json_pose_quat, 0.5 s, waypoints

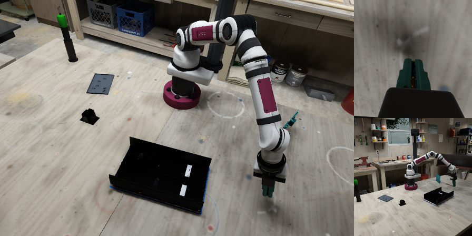R 353 413 808, -2 30 -95, -4 -95 -30, 4. Camera 760 214 1432, -67 -20 -72, -36 93 8
{"arm": {"position": [0.353, 0.413, 0.808], "rotation": [0.153, -0.988, 0.021, 0.012], "gripper": 0.004}}

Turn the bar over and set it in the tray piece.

{"arm": {"position": [0.312, 0.422, 0.845], "rotation": [-0.036, -0.961, -0.251, -0.110], "gripper": 0.000}}
